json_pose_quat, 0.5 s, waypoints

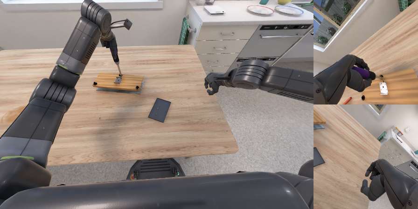R 441 -286 143, 0 0 -100, 100 0 0, 2, tips 18 34 107, 18 60 108, 7 43 74, -10 40 66, -21 39 60. L 660 191 219, -3 9 -100, -98 -17 1, 23, tips 15 -28 124, 24 -66 125, 6 -66 124, -10 -43 56, -22 -42 51. Base. Head -3 53. Camera 107 -6 560, 53 -3 -85, -6 -100 0
{"right": {"position": [0.441, -0.286, 0.143], "rotation": [0.003, -0.706, -0.708, 0.000], "gripper": 0.002, "thumb": [0.018, 0.034, 0.107], "index": [0.018, 0.060, 0.108], "middle": [0.007, 0.043, 0.074], "ring": [-0.010, 0.040, 0.066], "little": [-0.021, 0.039, 0.060]}, "left": {"position": [0.660, 0.191, 0.219], "rotation": [0.025, -0.764, 0.643, 0.041], "gripper": 0.023, "thumb": [0.015, -0.028, 0.124], "index": [0.024, -0.066, 0.125], "middle": [0.006, -0.066, 0.124], "ring": [-0.010, -0.043, 0.056], "little": [-0.022, -0.042, 0.051]}, "base": [0.000, 0.000, 0.000], "head": [-0.059, 0.922]}

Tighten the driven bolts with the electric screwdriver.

{"right": {"gripper": 0.003, "thumb": [0.018, 0.035, 0.107], "index": [0.018, 0.061, 0.108], "middle": [0.007, 0.043, 0.073]}, "left": {"position": [0.663, 0.192, 0.208], "rotation": [0.023, -0.764, 0.644, 0.037], "gripper": 0.007, "thumb": [0.018, -0.050, 0.117], "index": [0.022, -0.056, 0.122], "middle": [0.006, -0.056, 0.120], "little": [-0.021, -0.041, 0.051]}}
